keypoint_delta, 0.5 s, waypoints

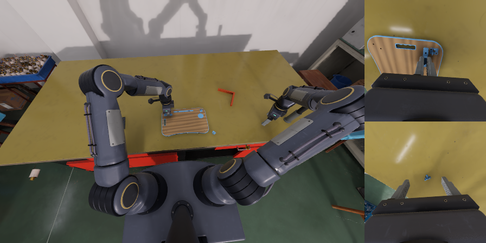R 537 657 410, 0 100 0, 62 0 78, 85. L -96 684 470, 1 100 -1, -9 1 100, 7. Base. Camera 718, 0 86 51, 100 0 0

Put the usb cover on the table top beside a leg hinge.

R500500500 L500505500501500495500500504
